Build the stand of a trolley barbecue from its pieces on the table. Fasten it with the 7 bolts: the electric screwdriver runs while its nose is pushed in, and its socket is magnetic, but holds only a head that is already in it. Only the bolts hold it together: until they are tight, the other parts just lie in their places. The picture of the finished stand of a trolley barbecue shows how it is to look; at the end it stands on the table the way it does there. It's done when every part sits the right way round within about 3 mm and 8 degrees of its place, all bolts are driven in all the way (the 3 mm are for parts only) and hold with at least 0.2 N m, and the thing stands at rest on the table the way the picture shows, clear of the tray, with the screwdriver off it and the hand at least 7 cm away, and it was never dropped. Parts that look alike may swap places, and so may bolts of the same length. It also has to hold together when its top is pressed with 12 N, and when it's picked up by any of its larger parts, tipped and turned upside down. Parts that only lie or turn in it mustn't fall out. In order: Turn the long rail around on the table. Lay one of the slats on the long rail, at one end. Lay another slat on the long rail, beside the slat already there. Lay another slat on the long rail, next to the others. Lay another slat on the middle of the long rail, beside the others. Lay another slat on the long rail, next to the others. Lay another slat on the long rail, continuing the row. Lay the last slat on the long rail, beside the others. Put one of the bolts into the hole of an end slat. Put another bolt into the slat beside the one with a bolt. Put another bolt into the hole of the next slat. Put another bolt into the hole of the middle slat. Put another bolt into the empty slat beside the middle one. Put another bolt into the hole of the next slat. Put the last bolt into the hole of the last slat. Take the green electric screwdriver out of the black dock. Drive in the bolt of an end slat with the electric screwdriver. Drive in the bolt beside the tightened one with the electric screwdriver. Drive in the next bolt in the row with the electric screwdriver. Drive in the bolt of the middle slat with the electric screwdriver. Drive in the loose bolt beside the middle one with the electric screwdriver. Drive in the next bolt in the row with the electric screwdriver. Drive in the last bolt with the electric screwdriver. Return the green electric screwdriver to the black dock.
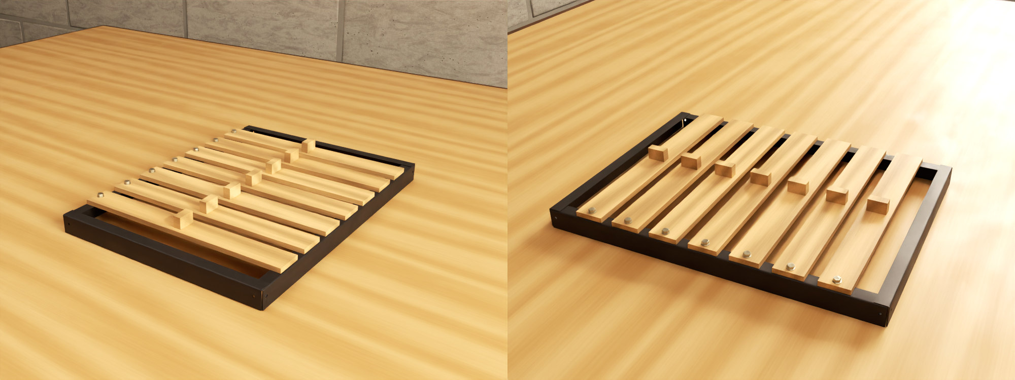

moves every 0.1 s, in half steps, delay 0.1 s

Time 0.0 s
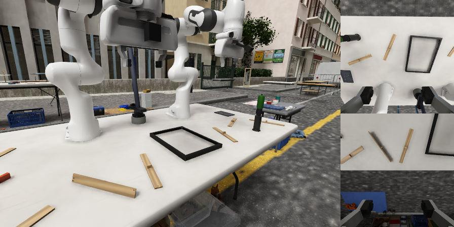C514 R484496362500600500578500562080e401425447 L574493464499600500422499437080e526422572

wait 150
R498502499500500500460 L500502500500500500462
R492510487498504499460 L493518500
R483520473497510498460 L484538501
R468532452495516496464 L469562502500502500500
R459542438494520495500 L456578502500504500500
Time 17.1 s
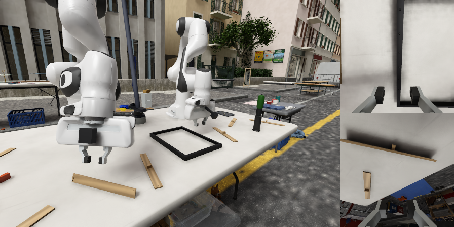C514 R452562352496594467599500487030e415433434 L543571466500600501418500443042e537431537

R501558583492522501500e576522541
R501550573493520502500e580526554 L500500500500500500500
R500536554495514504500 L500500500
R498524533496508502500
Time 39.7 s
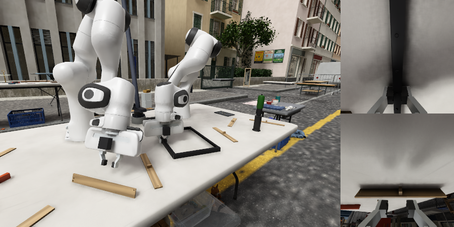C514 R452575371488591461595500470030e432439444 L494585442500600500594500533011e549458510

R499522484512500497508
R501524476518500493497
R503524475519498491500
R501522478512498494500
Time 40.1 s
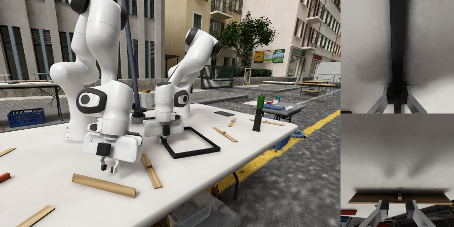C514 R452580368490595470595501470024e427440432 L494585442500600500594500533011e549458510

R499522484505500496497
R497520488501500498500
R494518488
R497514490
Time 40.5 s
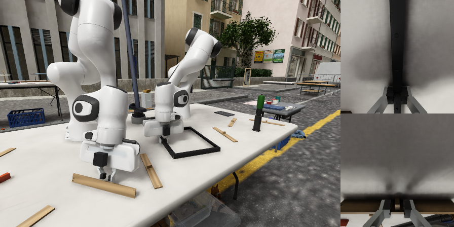C514 R452584364492596474596500470020e428443427 L494585442500600500594500533011e549458510

R499510492
hold
R498500499500500500503
R499500502500500500497
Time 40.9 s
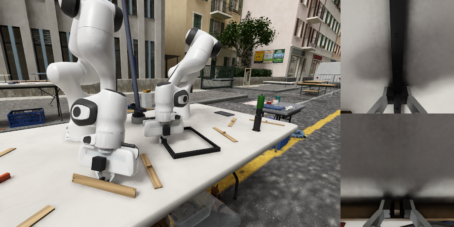C514 R452586363492596474596500470020e428444426 L494585442500600500594500533011e549458510

hold
R500500500500500500497
R500500500500500500497
hold
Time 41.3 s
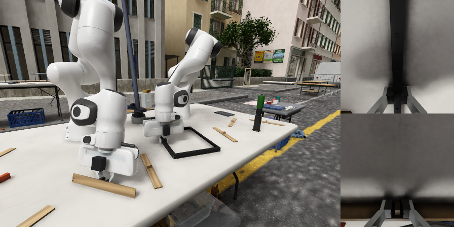C514 R451586363492596474596500471019e428444426 L494585442500600500594500533011e549458510

R500500500500500500497
R500500500500500500497
hold
R500500500500500500497
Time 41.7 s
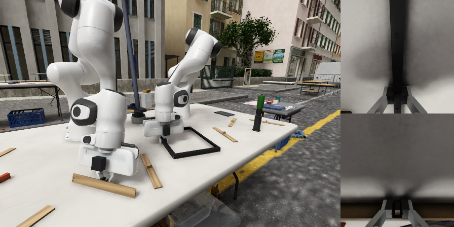C514 R451586363492596474596500471011e428444426 L494585442500600500594500533011e549458510

hold
R500500500500500500497
hold
hold
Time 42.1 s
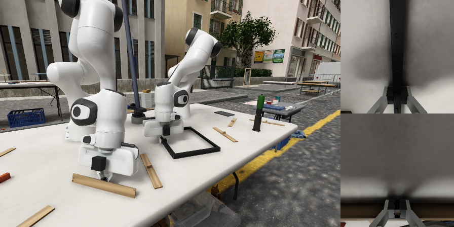C514 R451586363492596473596500471007e428444426 L494585442500600500594500533011e549458510

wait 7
R500502500503500500500
R500500500508500499500
R498498499515500496500
R498494499523500492500
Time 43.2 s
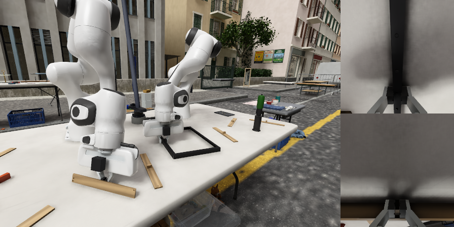C514 R451585363493597477596500471007e426443424 L494585442500600500594500533011e549458510

R498492496530500490500
R499490494534500491500
R499492494536500489500
R501492496537500487500
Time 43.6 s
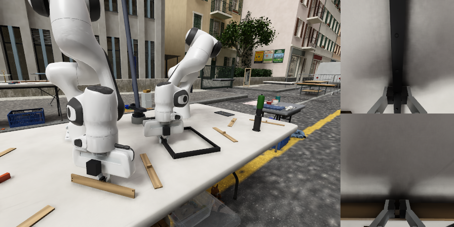C514 R451584363500600501596501471007e407442413 L494585442500600500594500533011e549458510

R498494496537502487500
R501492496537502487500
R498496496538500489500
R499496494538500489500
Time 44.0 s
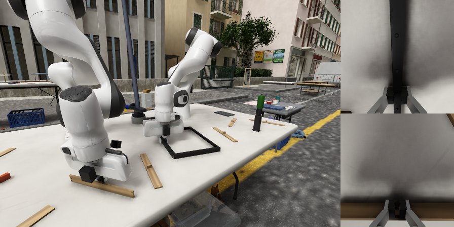C514 R451583362508596527596500471007e397445407 L494585442500600500594500533011e549458510

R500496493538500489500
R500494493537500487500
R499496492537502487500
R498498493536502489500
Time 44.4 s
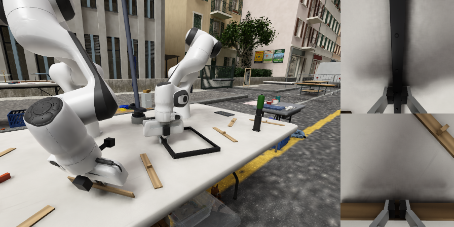C514 R451582361516585550596500471007e392451400 L494585442500600500594500533011e549458510

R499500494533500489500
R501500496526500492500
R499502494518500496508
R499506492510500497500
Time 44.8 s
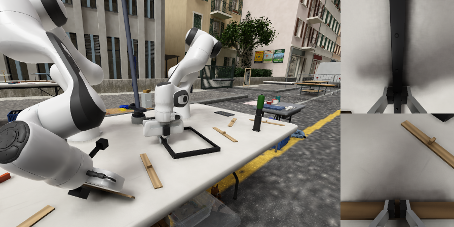C514 R450581359520573565596500471007e389459394 L494585442500600500594500533011e549458510

R498508489
R498508489
R499508492
R499508492
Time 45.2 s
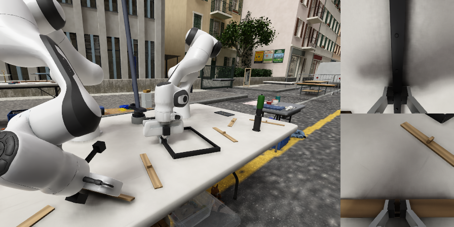C514 R450583357521572566596500471008e389461393 L494585442500600500594500533011e549458510

R499508492
R499508492
R498508493500500500516
hold
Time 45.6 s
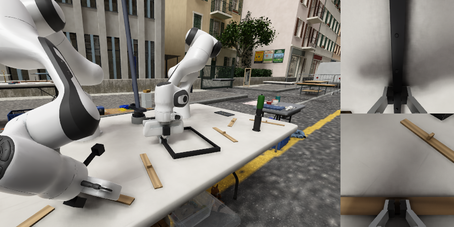C514 R450584356521572567596500470010e389463392 L494585442500600500594500533011e549458510

hold
hold
R499502502497500500500
R497502500490500503500
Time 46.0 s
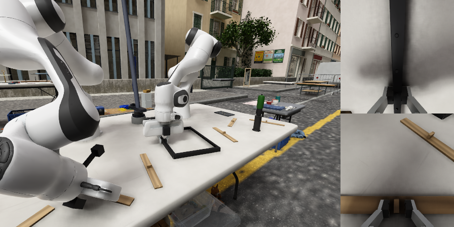C514 R450584356521572566596499471024e389463392 L494585442500600500594500533011e549458510

R497500500484500505500e499476514
R498500499474500508500
R498500499467500511500
R500500500463500510500
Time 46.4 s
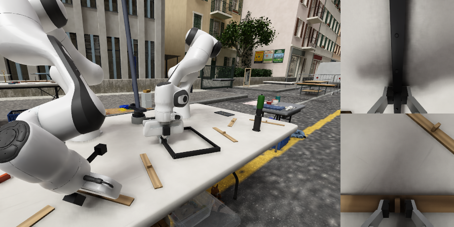C514 R449584355516583553596500471024e391456396 L494585442500600500594500533011e549458510

R497502498462500511500
R500500500462500511500
R500498500462500511500
R498498499459500512500
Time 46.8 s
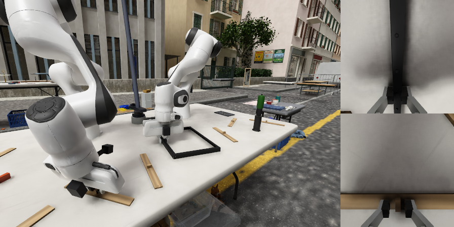C514 R449585355510594532595500470024e395450401 L494585442500600500594500533011e549458510

R500498497462500511500
R501500498466500509500
R501498498472498507500
R502498501481498506500
